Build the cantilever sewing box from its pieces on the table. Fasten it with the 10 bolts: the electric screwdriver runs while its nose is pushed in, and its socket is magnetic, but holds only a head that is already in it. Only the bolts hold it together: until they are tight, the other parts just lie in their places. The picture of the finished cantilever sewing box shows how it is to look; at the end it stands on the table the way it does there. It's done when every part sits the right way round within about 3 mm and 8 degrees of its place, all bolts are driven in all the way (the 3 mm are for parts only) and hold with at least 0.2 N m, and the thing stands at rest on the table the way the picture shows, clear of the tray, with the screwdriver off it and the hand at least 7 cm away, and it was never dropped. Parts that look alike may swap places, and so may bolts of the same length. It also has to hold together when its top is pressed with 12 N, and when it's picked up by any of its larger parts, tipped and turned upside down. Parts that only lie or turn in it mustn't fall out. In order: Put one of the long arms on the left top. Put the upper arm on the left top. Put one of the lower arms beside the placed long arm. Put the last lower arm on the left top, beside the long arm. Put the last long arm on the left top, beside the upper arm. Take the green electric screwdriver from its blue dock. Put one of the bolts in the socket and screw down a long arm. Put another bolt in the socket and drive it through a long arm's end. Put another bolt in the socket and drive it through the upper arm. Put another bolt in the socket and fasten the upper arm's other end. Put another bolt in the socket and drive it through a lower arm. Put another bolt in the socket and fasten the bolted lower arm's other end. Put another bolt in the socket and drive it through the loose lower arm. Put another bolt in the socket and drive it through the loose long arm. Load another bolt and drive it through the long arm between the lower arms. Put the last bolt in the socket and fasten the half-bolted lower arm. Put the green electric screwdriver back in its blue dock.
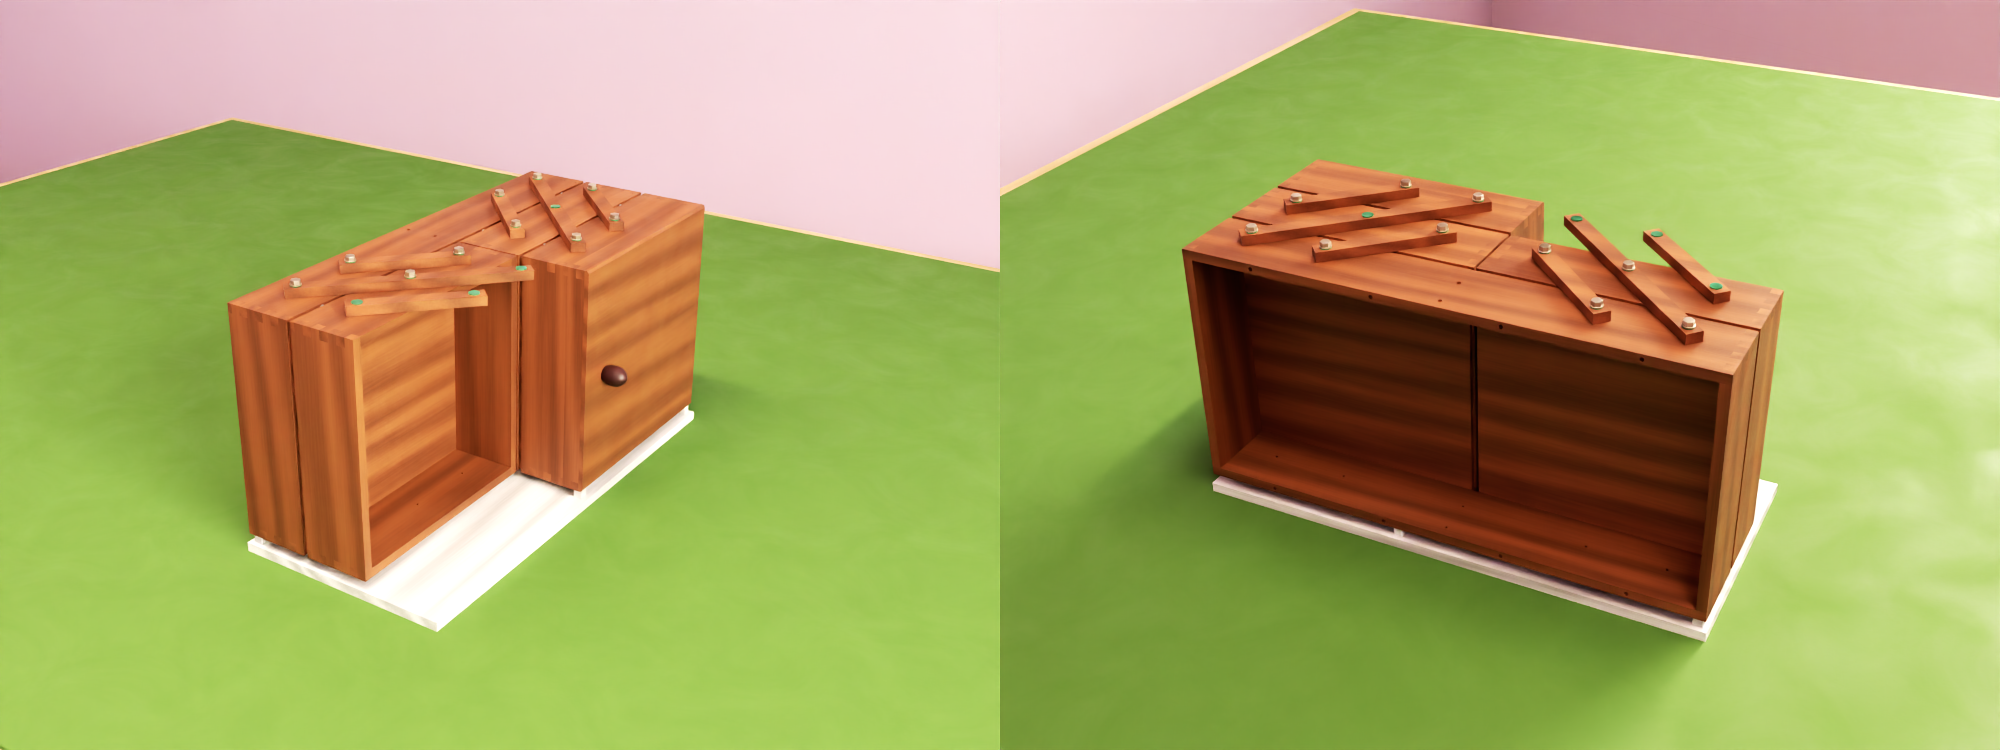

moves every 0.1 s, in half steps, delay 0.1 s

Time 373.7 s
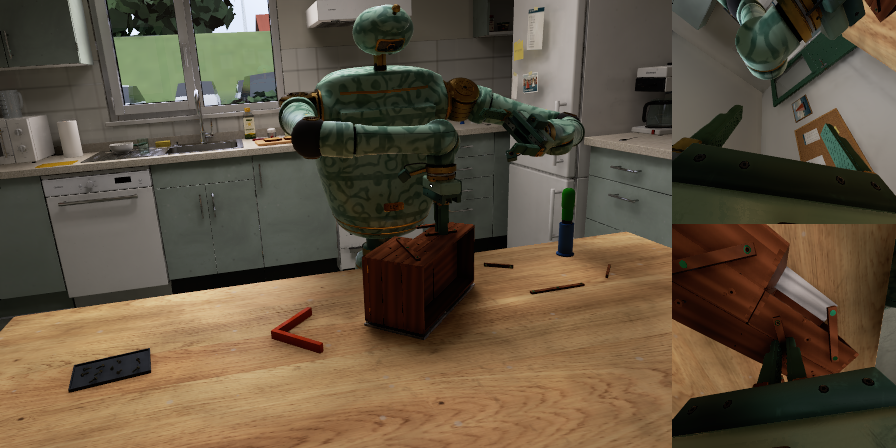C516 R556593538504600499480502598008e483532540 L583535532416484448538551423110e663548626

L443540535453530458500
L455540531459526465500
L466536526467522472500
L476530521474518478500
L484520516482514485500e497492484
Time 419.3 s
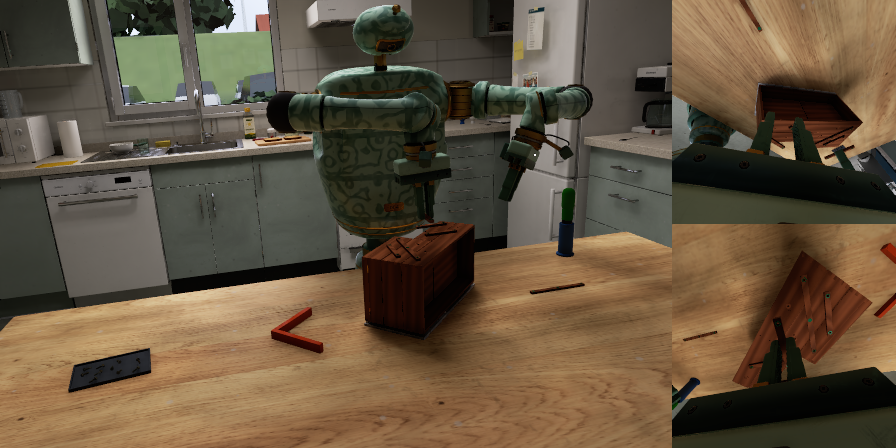C516 R542579517505600505401505484008e472518539 L593578538464593491451473417026e657527600

R499530502 L552554501514468484500
R499512502 L552554501512468483500
L551554499512466485500
L551554499510466484500
L551552501508468484500
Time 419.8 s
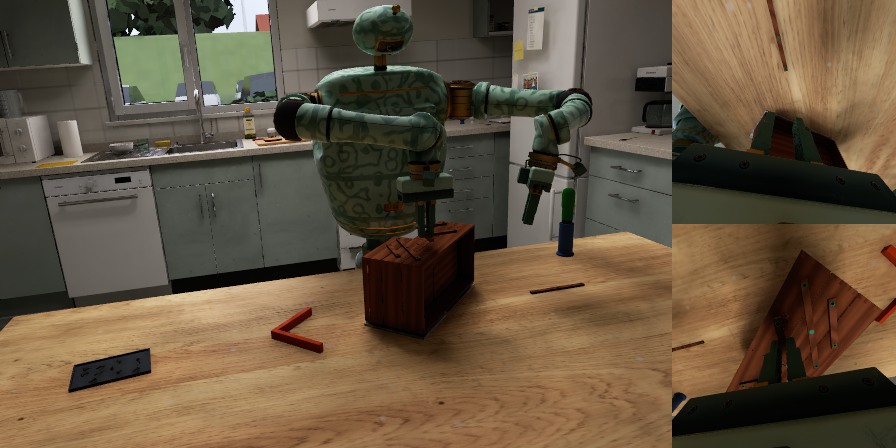C516 R542587516501600503401502484008e475521539 L607593538479598494475489404026e658530602

L552552501508468484500
L552554501508466484500
L551556501506466483500
L546568501503468484500
L537578502503474486500
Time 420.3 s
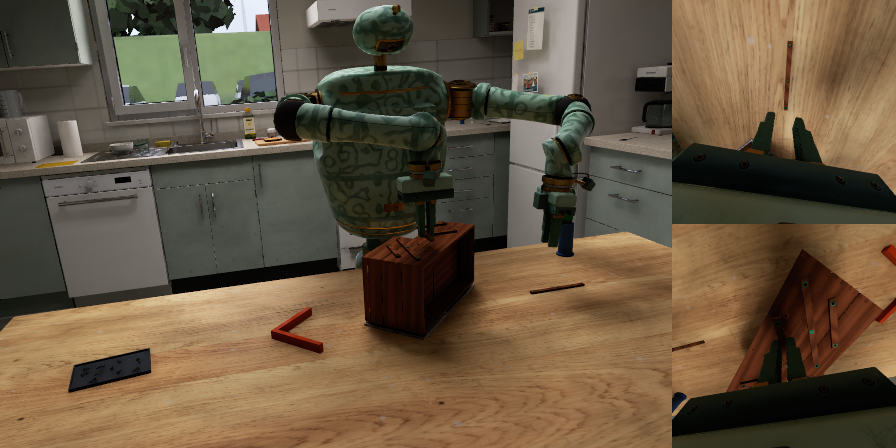C516 R542587516501600503401502484008e475521539 L621607538494600498504498400026e657534602

L520574503503482491500
L508556501502490494500
L500532500
R499498502 L499510502498500499500
L499500502
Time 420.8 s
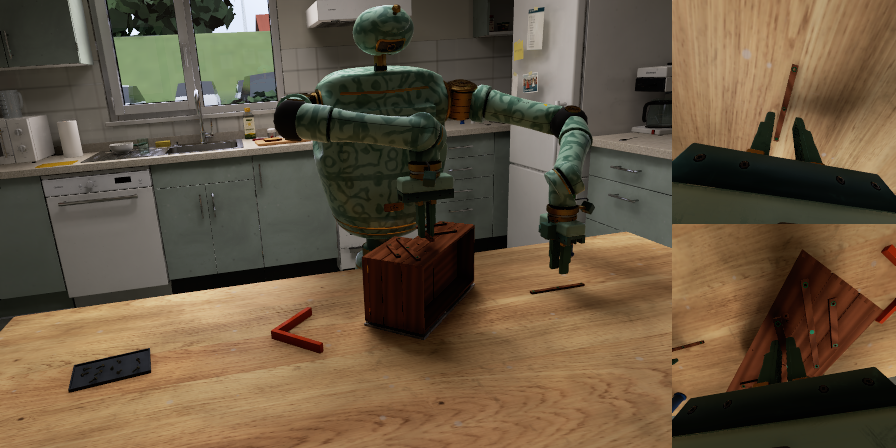C516 R542587516501600503401502484008e475521539 L626623538502600500519499402026e654541600

hold
hold
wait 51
R494506500 L500508500500500500496
R486518497 L500526500
R484526497 L500538500
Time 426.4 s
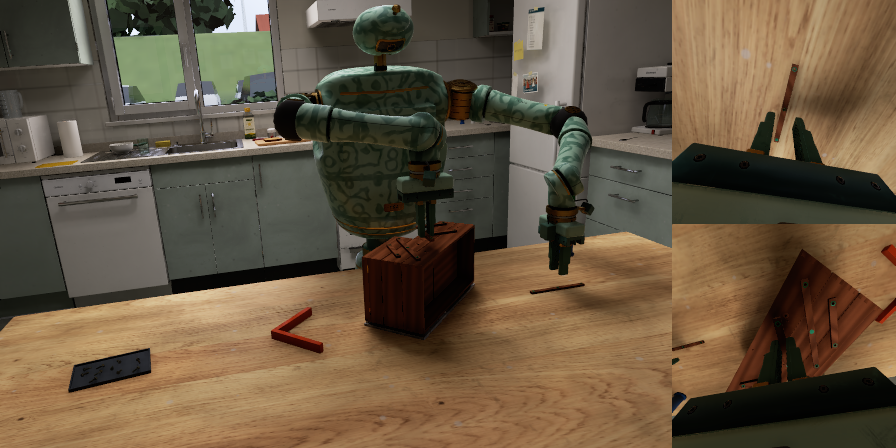C516 R542587516501600503401502484008e474522539 L626624538502600499519499402022e654542600

R488522498 L498540499
R496514499 L498536499
R500508500 L499530502
R501506503 L501520503
R499506502
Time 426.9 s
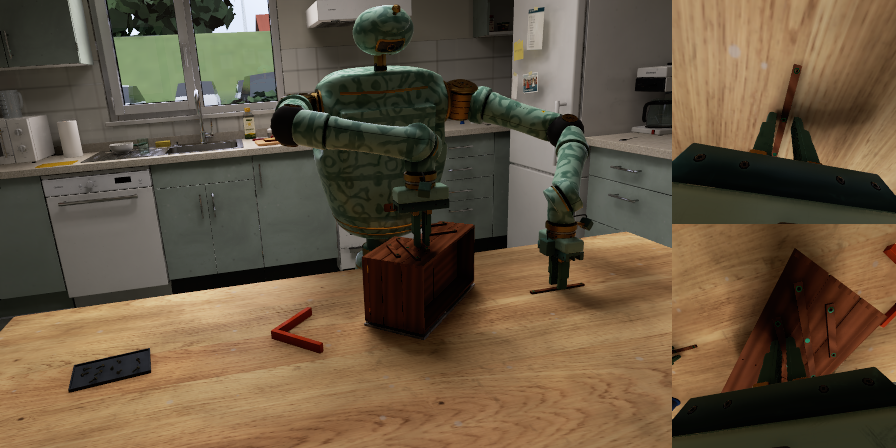C516 R540592515501600503401502484008e473524539 L626634538502600499519499402022e652547599

R499504502
hold
hold
L500500500500500500478
hold
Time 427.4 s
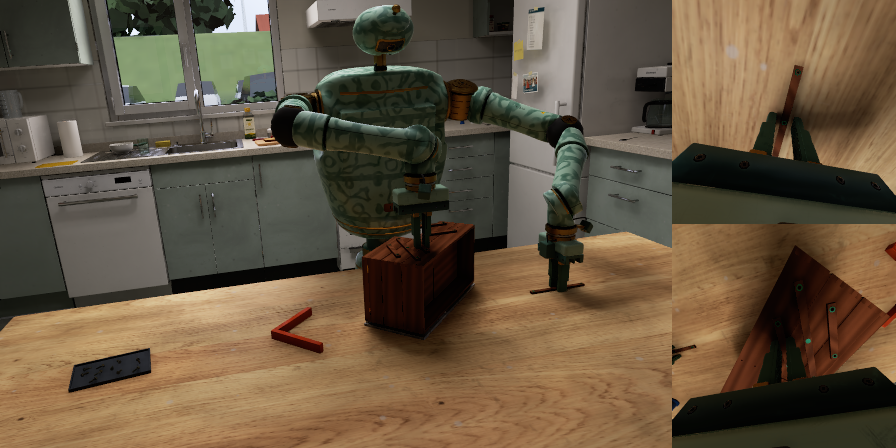C516 R540593515501600504401502484008e473525539 L626635538502600499519499402022e652547599

hold
hold
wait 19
R500500500500500500514 L497486501
R500500500500500500509 L497462501
L489434502
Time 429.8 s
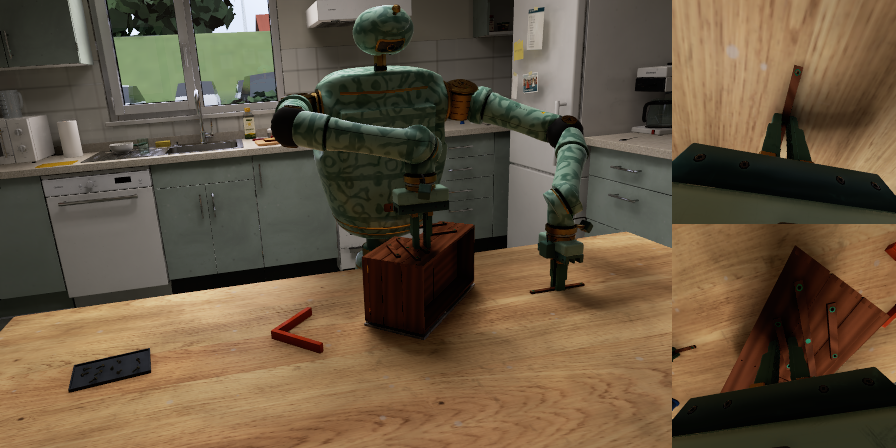C516 R540593515501600504401502484022e473525539 L626634538502600499519499402009e652547599

L477412505
R499488502 L461404508
R497470501 L446408509e503452491
R490448503 L437412510
R481432506 L433412511
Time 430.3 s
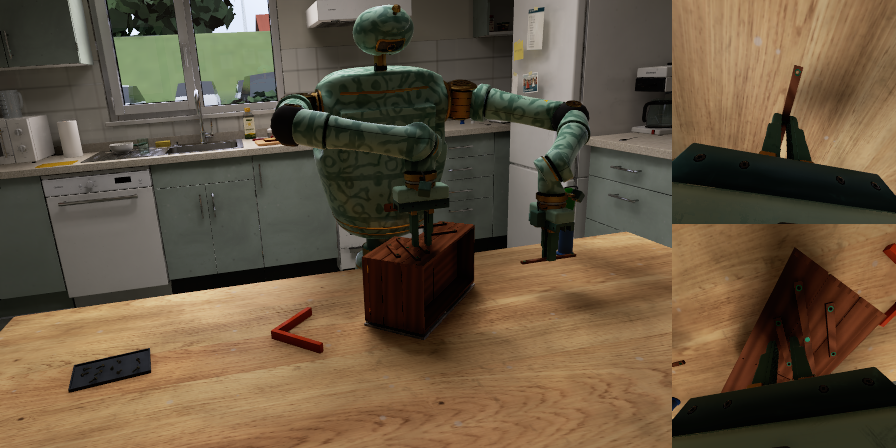C516 R539591515501600504401502484017e472523539 L619613540502600498519498402009e655537599

R456432510 L433414511
R429442516 L432412508500498500500
R408456521 L430414507
R400462525 L427416504
R400464525 L421426507
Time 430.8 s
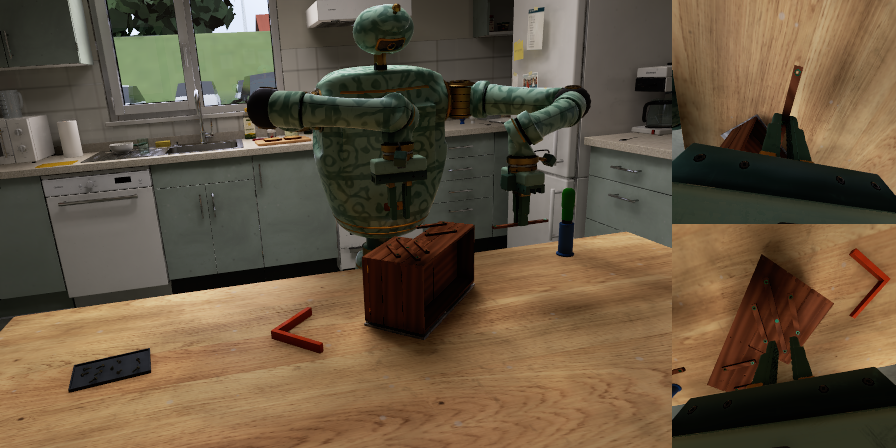C516 R526576518502600503401502484017e458514541 L602591542502600498519498402009e652527593

R401466523 L411438512
R402466521 L402454515501500498500
R402466519 L393468516
R403464517 L391482515
R401462516 L393490516
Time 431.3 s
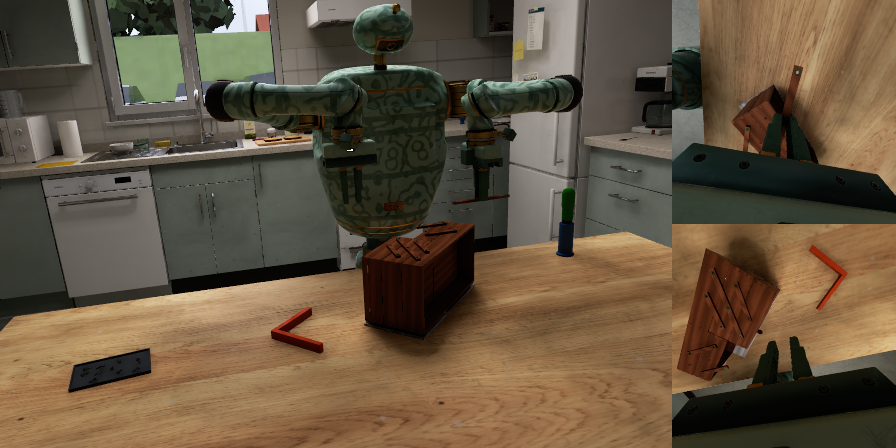C516 R501567524502600503401502484017e433509550 L578576544503600499520498402009e640520581

R400462518 L401510516
R400462520 L413536514
R408468521 L440554509
R424474518 L473556505
R449482514 L495542502
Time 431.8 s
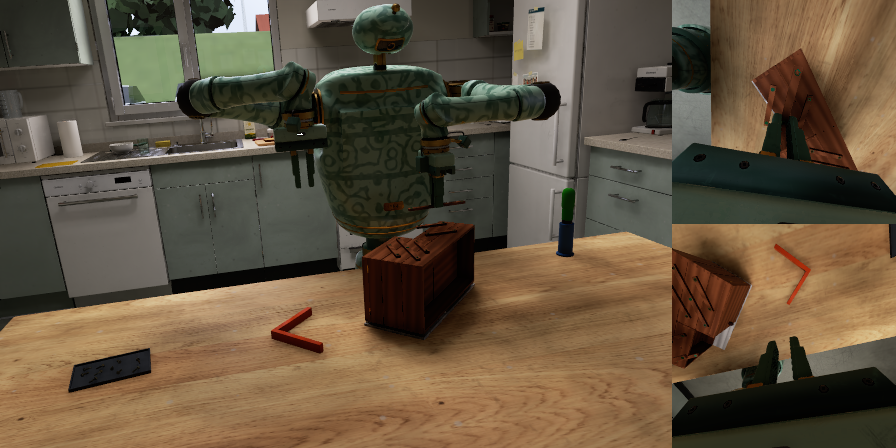C516 R475557528502600503401503484017e414507566 L554581548504600499520498402009e622524570

R477490507 L504520501
hold
hold
R499500502500500500500
hold
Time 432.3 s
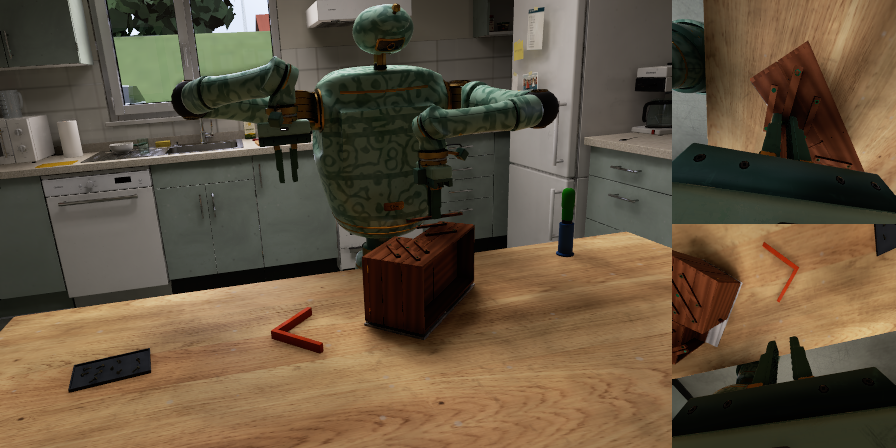C516 R469555530501600504401502485017e410508571 L554587548503600499520498402009e622527570

hold
hold
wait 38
L500502500
L501514492
L503526486500498500500
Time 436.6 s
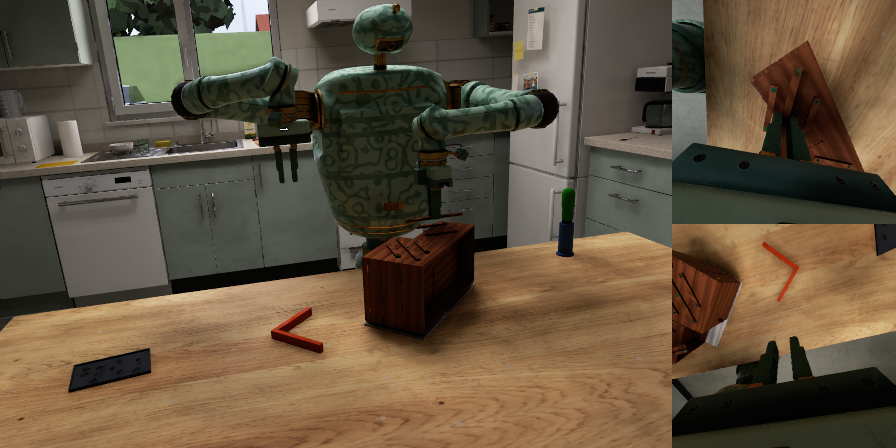C516 R469555530502600504401502485017e410508571 L554587548503600499520498402009e622527570

L504526489
L502520494
L500514500
L499510502
L500506500
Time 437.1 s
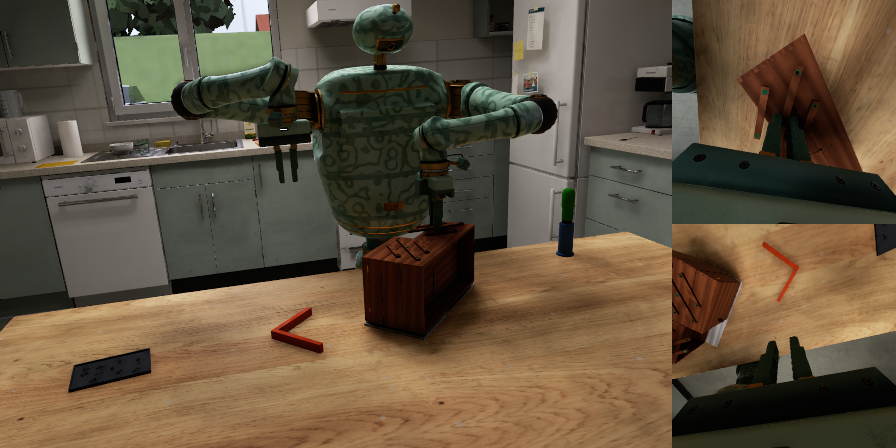C516 R469555530502600504401502485017e410508571 L554593546503600499520498402009e621531570

L500504500e502512501
L500504500
hold
R500498500
hold
hold
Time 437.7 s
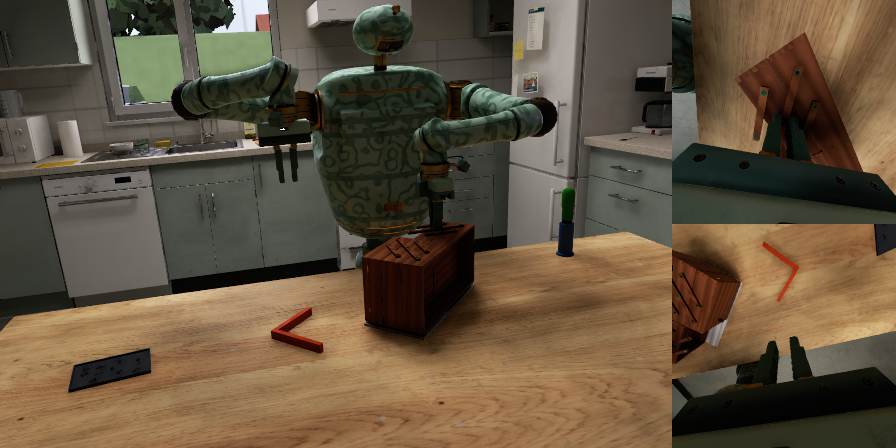C516 R469555530502600504401502485017e410508571 L554594545503600499520498402009e621532570

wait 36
L499502502500500500514
L499502502500500500509
L500500500
hold
hold
L501484503
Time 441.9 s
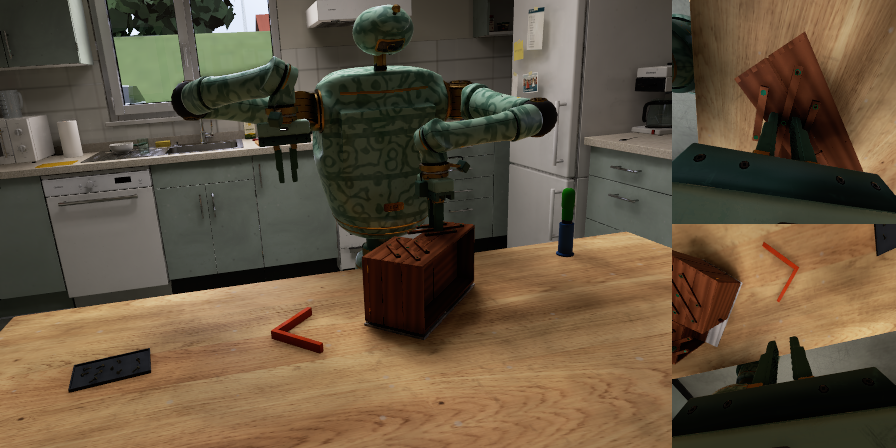C516 R469555530502600504401502485017e410508571 L554594545503600499520498402018e621532570

L501466503500500500540
L511446506500500500540
L526434511500500500540
L551446524
L576470537
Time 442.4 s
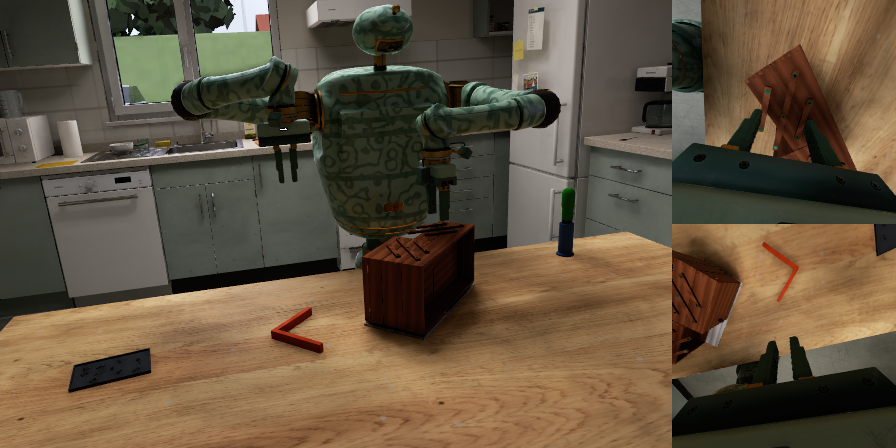C516 R469555530502600504401502485017e410508571 L556584546503600499520498402060e624526571

L591488544
L594494547502502501500
L593496549
L592494551
L595494550
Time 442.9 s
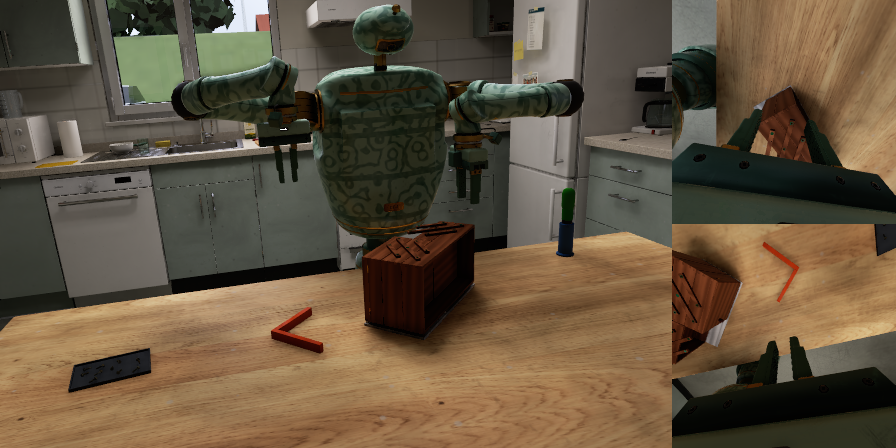C516 R469555530502600504401502485017e410508571 L578580557502600499520498402060e645523585

L597492549
L599492549
L597494549
L597494549501502498500
L595494550
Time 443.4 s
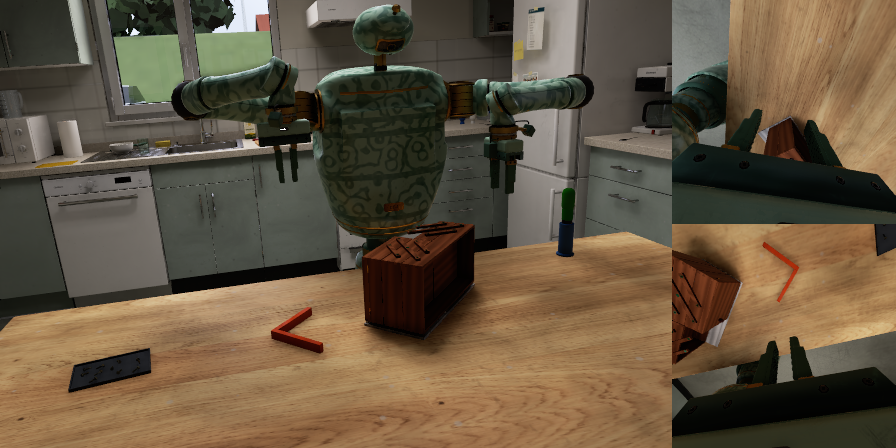C516 R469555530502600504401502485017e410508571 L603578570502600499520498402060e663521611

L595494550
L595494550
L595494550
L593492549
L593490549
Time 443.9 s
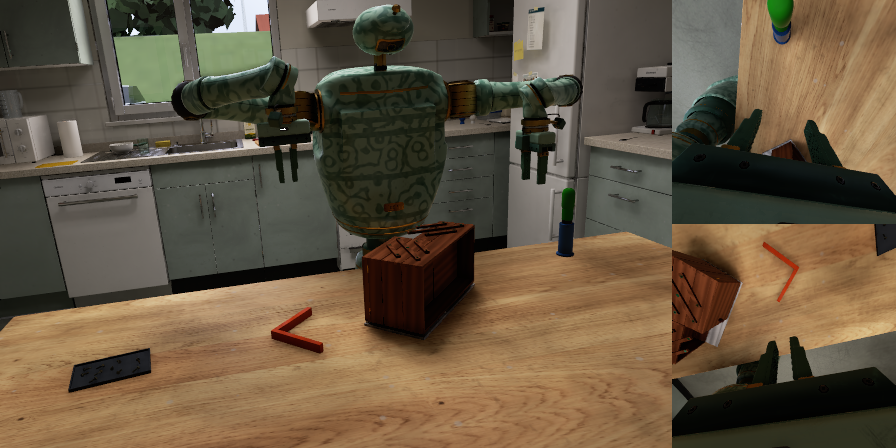C516 R469555530502600504401502485017e410508571 L628576582502600498519498402060e669522643

L595492550
L591500549
L588506545502502501500
L565520533
L535534516501500498500
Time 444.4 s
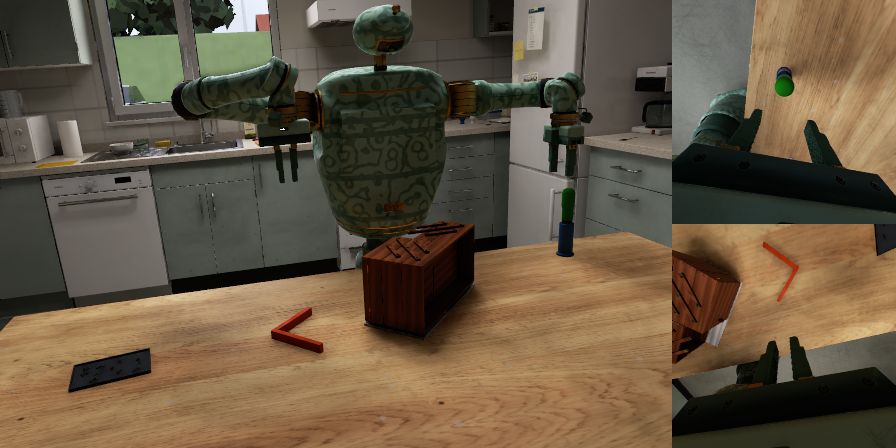C516 R469555530502600504401502485017e410508571 L651575595501600499518498402060e664524666

L513532506
hold
hold
hold
hold
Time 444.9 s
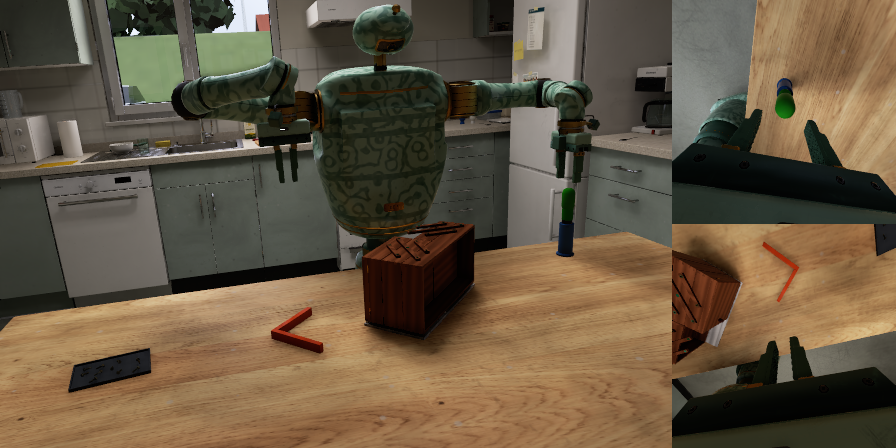C516 R469555530502600504401502485017e410508571 L655581597502600499518499402060e663524669

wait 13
L500504500
L504524499
L506548500e501508498
Re500496500 L506566502
L502570501500500500492e502508494
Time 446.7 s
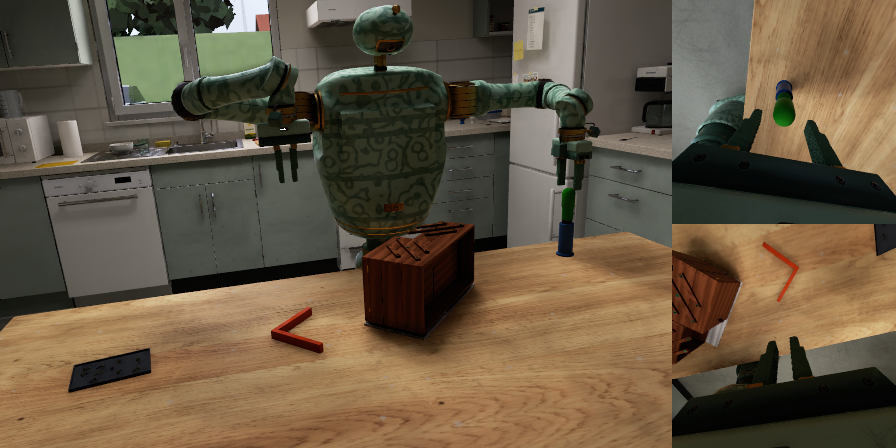C516 R469555530502600504401502485017e410509571 L656588597502600499518499402060e663524669

Re499494502 L499564502
L499558502e503512492
Re501490503 L501542498
L501536503
L500516500
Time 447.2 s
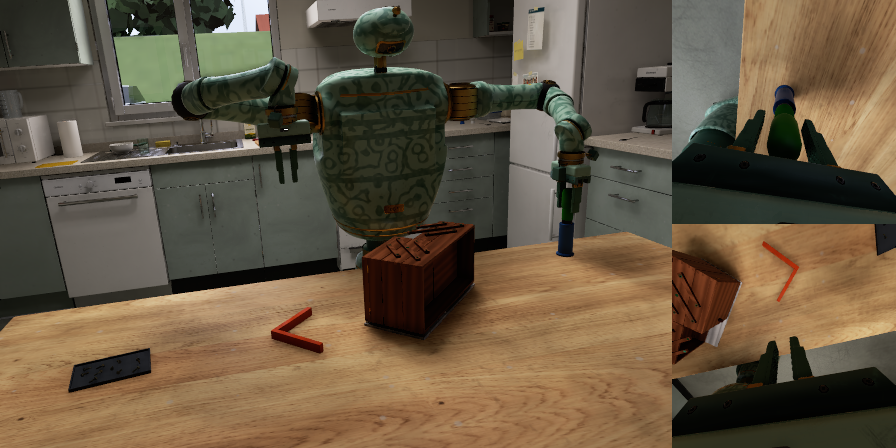C516 R469555530502600504401502484017e410509571 L656603597502600499518499402052e664526666

hold
hold
L500498500500500500460
L502498501500500500460
L502498501500500500460
